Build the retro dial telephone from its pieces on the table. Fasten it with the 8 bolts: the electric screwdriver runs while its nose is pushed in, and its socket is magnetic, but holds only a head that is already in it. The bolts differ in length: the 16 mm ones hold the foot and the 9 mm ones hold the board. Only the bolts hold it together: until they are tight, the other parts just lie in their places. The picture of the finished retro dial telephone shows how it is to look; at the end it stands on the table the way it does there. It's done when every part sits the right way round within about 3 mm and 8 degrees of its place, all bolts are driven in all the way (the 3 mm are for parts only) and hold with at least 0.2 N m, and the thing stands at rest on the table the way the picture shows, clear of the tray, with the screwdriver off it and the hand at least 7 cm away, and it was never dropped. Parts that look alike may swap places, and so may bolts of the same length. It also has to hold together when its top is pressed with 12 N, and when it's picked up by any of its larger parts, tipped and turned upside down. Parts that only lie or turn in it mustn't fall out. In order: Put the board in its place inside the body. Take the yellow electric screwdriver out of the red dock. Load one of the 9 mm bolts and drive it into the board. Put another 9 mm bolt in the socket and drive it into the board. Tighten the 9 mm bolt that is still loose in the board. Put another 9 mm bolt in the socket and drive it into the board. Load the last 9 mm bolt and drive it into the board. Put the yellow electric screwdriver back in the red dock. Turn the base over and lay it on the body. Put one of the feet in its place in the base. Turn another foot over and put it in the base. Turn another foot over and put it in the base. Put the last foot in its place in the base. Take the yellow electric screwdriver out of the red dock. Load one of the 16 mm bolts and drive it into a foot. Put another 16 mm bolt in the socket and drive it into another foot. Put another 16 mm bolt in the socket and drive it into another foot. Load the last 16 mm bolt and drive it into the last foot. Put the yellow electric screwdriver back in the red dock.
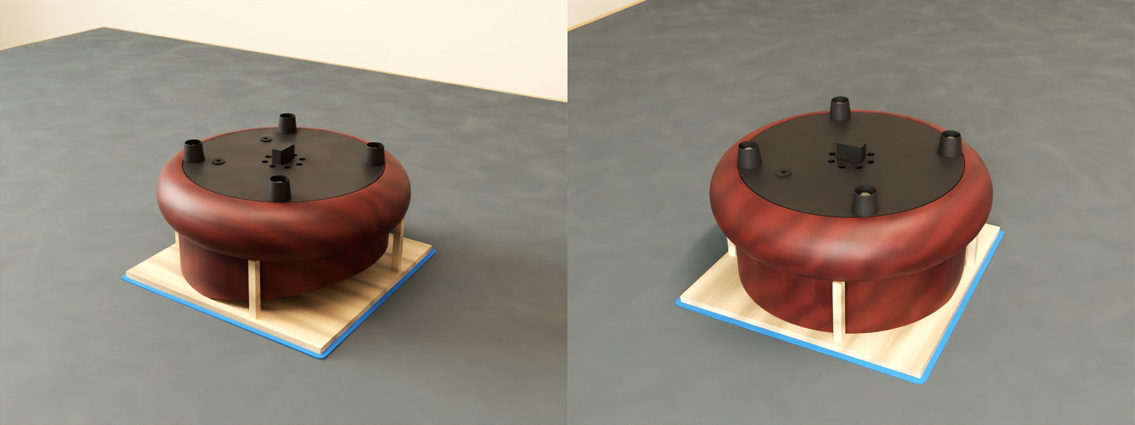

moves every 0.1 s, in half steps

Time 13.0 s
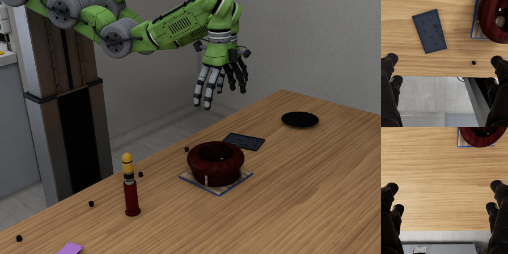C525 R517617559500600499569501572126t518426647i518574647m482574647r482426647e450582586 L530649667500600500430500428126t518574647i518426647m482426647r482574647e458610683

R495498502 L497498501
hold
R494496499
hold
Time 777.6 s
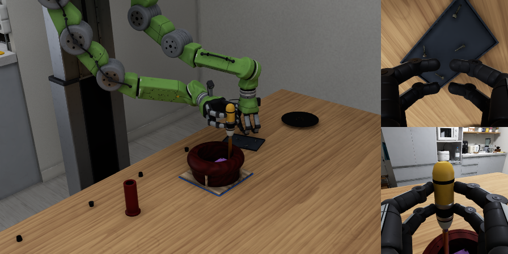C525 R526659612544501410410499456022t519480645i518518645m482519645r482481645e426634661 L548702673500600500474500596011t519513630i518487631m482486630r482513630e483623713

R502500505
R504500506
R506502507
R502502505
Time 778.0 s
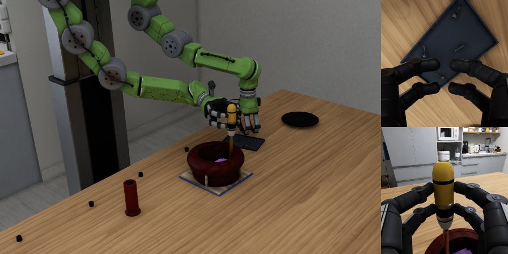C525 R528660613544501410410499456022t518480645i518518645m482519645r482481645e428633662 L548702673500600500474500596011t519513630i518487631m482486630r482513630e483623713

R498502504
hold
R497500501
hold
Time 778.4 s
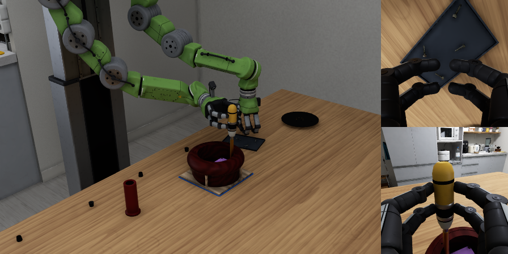C525 R528661613544501410410500456022t518480645i518518645m482519645r482481645e428633662 L548702673500600500474500596011t519513630i518487631m482486630r482513630e483623713

R496500500
R496500498
R496500498
hold
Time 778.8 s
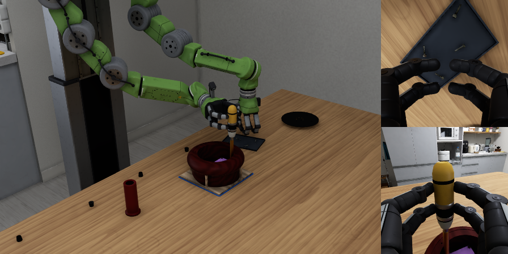C525 R528661613544501410410499456022t518480645i518518645m482519645r482481645e428633662 L548702673500600500474500596011t519513630i518487631m482486630r482513630e483623713

hold
R497498501
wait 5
Rt501528486
hold
hold
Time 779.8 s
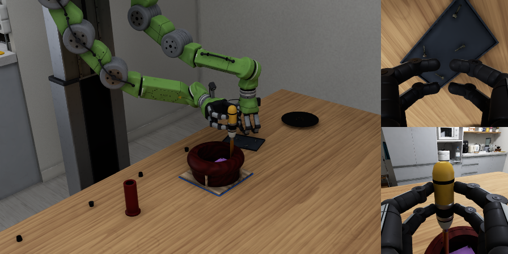C525 R528661613544501410410499456022t519481645i518518645m482519645r482481645e429633662 L548702673500600500474500596011t519513630i518487631m482486630r482513630e483623713

hold
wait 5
R496500500
hold
R498500499
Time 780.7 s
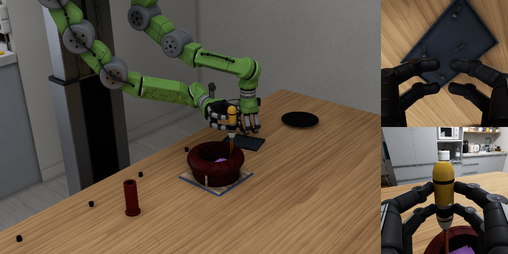C525 R528662613544501410410499456022t519481645i518519645m482519645r482481645e428633662 L548702673500600500474500596011t519513630i518487631m482486630r482513630e483623713

R498500499
R496500500
R495500502
hold
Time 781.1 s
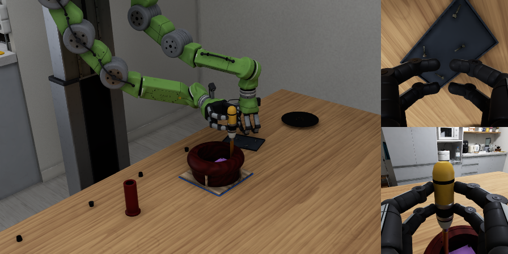C525 R528662613544501410410500456022t519481645i518519645m482519645r482481645e429633662 L548702673500600500474500596011t519513630i518487631m482486630r482513630e483623713

hold
hold
hold
hold
hold
hold
hold
hold
hold
hold
Rt499527486
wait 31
Rt501527487
hold
Rm500460475
hold
hold
hold
hold
hold
hold
hold
hold
hold
hold
hold
hold
hold
hold
hold
hold
hold
hold
hold
hold
hold
hold
hold
hold
hold
Rt499527486
hold
hold
Rt500527487
hold
hold
hold
hold
hold
hold
hold
hold
hold
hold
hold
hold
hold
hold
hold
hold
hold
hold
hold
hold
hold
hold
hold
hold
hold
hold
hold
hold
R496502498
R496504498
hold
R497506501
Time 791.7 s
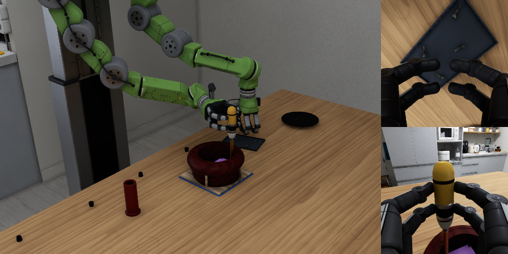C525 R528662613544500410410500456022t518481645i518519645m482519645r482481645e429633662 L548702673500600500474500596011t519513630i518487631m482486630r482513630e483623713

hold
L498498499
R496504498
R496506498
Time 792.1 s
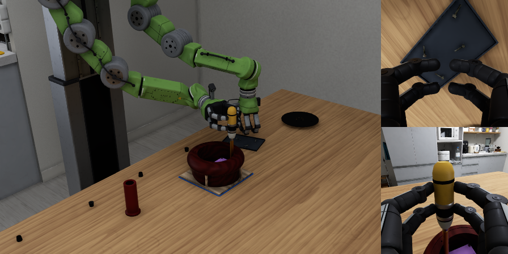C525 R528662613544500410410500456022t518480645i518518645m482519645r482481645e429633662 L548702673500600500474500596011t519513630i518487631m482486630r482513630e483623713

hold
Rr500541476
hold
R496506498
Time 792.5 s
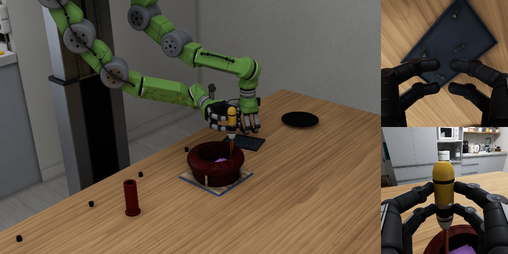C525 R528662613544500410410500456022t518480645i518518645m482519645r482481645e429633662 L548702673500600500474500596011t519513630i518487631m482486630r482513630e483623713

hold
hold
hold
R496506500
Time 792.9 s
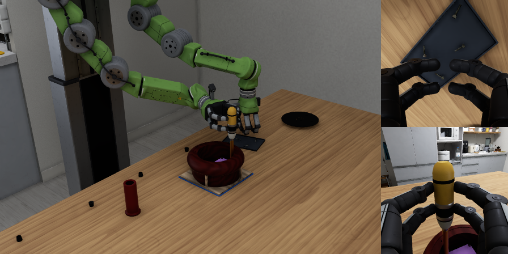C525 R528663613544500410410500456022t518480645i518518645m482519645r482481645e429633662 L548702673500600500474500596011t519513630i518487631m482486630r482513630e483623713

hold
R496508498
hold
hold
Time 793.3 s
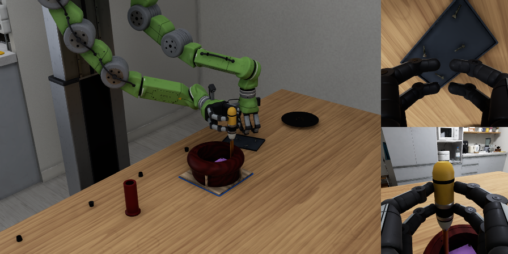C525 R528663613544500410410500456022t518480645i518518645m482519645r482481645e430633662 L548702673500600500474500596011t519513630i518487631m482486630r482513630e483623713

hold
hold
hold
hold
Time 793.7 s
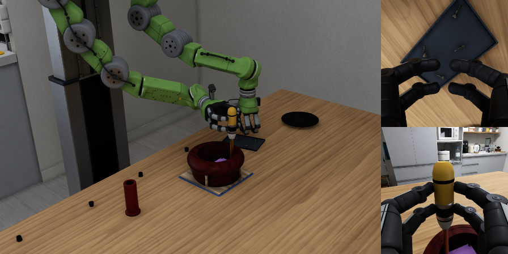C525 R528663613544500410410500456022t518480645i518518645m482519645r482481645e430633662 L548702673500600500474500596011t519513630i518487631m482486630r482513630e483623713

hold
hold
hold
hold
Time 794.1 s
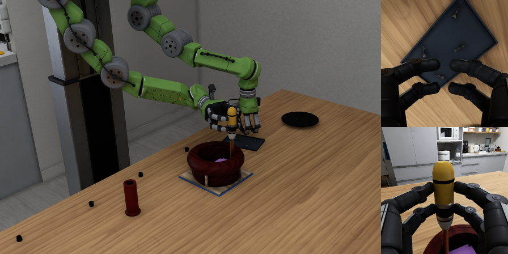C525 R528663613544500410410500456022t518480645i518518645m482519645r482481645e430633662 L548702673500600500474500596011t519513630i518487631m482486630r482513630e483623713

hold
hold
hold
hold
